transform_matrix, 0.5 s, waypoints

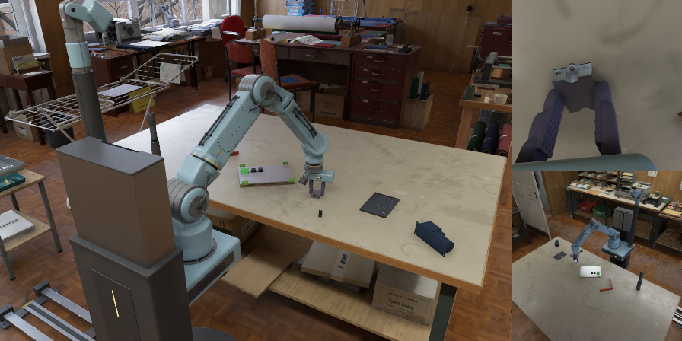R 571 -177 777, 0 0 -100, -24 97 0, 32. Base. Camera -694 -743 1543, 75 49 -44, 54 -84 -2
matrix: -0.970 -0.241 0.005 0.571 -0.241 0.970 0.000 -0.177 -0.005 -0.001 -1.000 0.777; gripper: 0.032
base: 0.000 0.000 0.000

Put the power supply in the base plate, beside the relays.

matrix: -0.983 -0.184 0.004 0.576 -0.184 0.983 0.000 -0.167 -0.004 -0.001 -1.000 0.801; gripper: 0.022
